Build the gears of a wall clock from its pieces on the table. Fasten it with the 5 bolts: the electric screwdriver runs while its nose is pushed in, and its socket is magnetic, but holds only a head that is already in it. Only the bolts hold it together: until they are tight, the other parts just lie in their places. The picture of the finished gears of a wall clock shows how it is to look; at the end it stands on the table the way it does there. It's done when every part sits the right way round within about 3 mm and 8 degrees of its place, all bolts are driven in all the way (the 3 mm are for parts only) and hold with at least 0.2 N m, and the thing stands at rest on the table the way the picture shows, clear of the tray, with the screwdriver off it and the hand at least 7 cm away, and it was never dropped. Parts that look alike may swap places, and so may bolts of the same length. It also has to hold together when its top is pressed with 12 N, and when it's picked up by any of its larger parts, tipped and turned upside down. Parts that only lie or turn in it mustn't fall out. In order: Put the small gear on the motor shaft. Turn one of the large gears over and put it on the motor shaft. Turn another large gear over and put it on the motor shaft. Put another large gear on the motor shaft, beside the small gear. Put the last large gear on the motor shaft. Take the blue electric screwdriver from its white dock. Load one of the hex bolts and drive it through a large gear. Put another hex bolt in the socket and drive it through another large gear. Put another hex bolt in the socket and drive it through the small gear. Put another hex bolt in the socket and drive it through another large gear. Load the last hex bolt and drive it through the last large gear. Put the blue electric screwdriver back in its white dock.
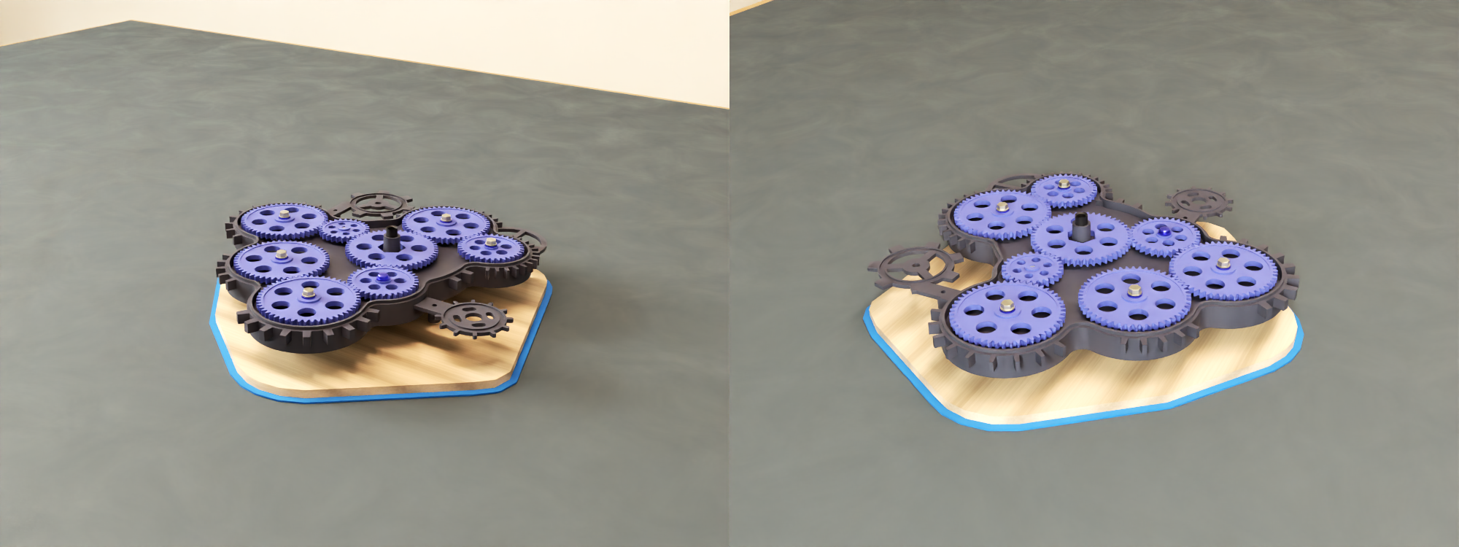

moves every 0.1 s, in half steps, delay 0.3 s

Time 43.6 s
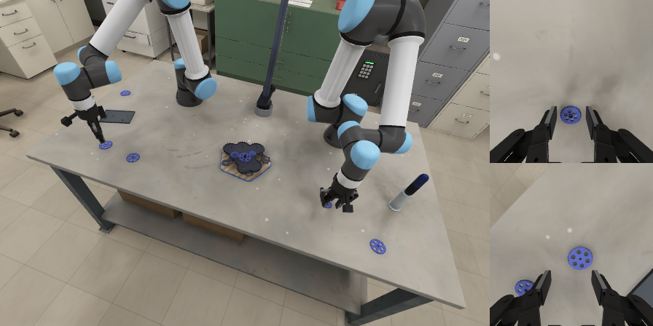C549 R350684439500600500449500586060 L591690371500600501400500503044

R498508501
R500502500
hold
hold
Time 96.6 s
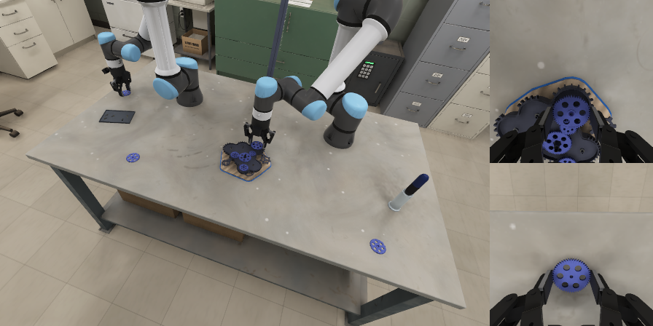C549 R338697546500600500530500595055 L521684442500600500593500463055

L500512500
L500510500499500503500
L500508500
L500504500
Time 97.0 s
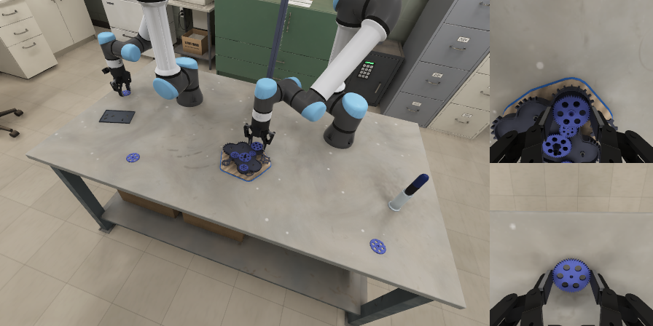C549 R338697546500600500530500595055 L521686442500600500593500463055

L500502500
L499502498
L500502500
hold
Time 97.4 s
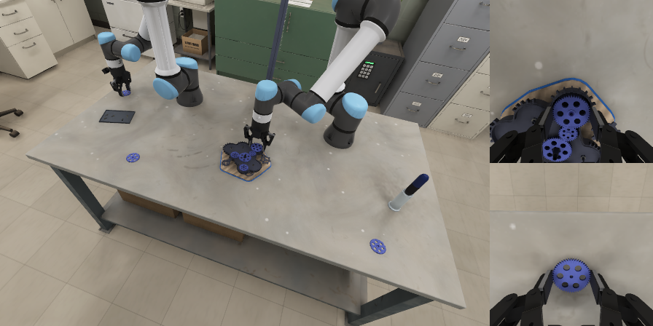C549 R338697546500600500530500595055 L521687442499600500593501463055

L501502502
hold
L498502501
L499502498
hold
L501500502
hold
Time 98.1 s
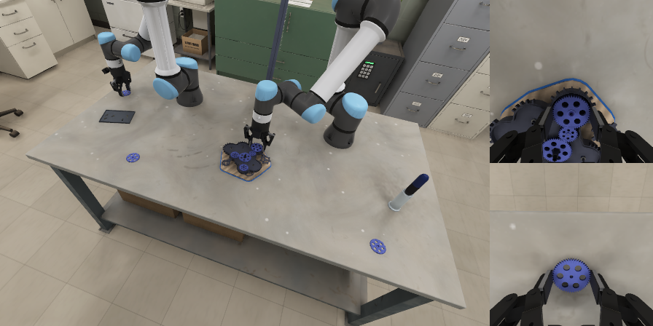C549 R338697546500600500530500595055 L521688442499600500593501463055

L499502498
hold
L500502500
L503502501
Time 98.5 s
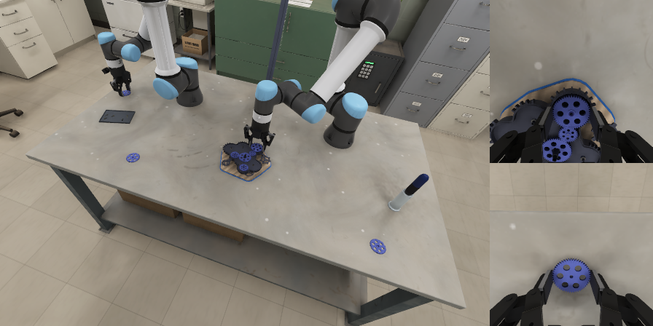C549 R338697546500600500530500595055 L521688442499600500593501463055

hold
hold
hold
hold
